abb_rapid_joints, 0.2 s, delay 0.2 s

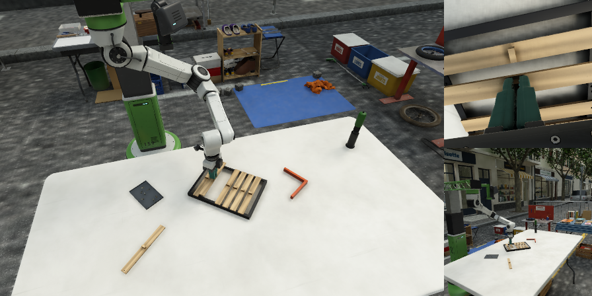R joints -102 61 110 88 -60 -72 -45, 604 308 64, 0 -1 -100, -76 65 0, 7. Torso joints 560. Base. Camera 1448 168 1032, -72 16 -68, 24 97 -3
MoveAbsJ [-102.3,61.1,110.1,88.0,-60.4,-71.7,-45.2], vmax, fine, tool0;
g_MoveTo 6.8;
Set_torso [560.0];
Set_base [0.0,0.0,0.0];

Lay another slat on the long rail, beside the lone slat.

MoveAbsJ [-102.1,59.7,110.6,85.9,-58.9,-70.2,-45.0], vmax, fine, tool0;
g_MoveTo 0.0;
